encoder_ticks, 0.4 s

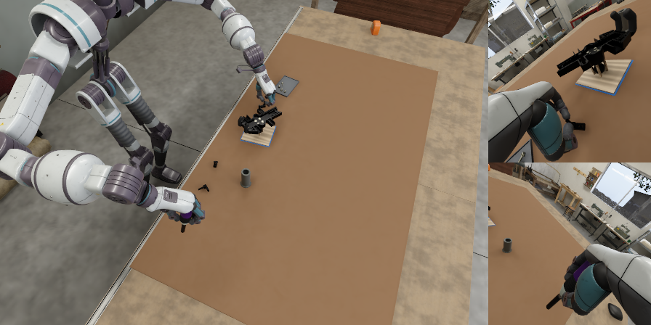R joints 68 73 -39 88 89 -65 -17, 719 -559 1093, 1 0 -100, 91 42 1, 25, tips 22 37 152, 33 82 154, 9 83 153. L joints 47 61 -52 106 46 -44 23, 640 310 784, 0 -1 -100, -92 38 0, 1, tips 25 -43 131, 27 -74 133, 9 -54 88. Torso joints 510. Base. Camera 1092 -922 2033, -25 54 -80, 91 42 0
2821,2879,1607,3055,3061,1305,1852,25,22,37,152,33,82,154,9,83,153,2583,2747,1452,3259,2575,1550,2308,1,25,-43,131,27,-74,133,9,-54,88,510,0,0,2048

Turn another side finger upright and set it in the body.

2821,2879,1607,3056,3061,1305,1853,10,23,59,145,32,72,151,8,70,148,2580,2745,1452,3256,2571,1553,2309,5,24,-41,133,26,-78,135,9,-54,93,510,0,0,2048
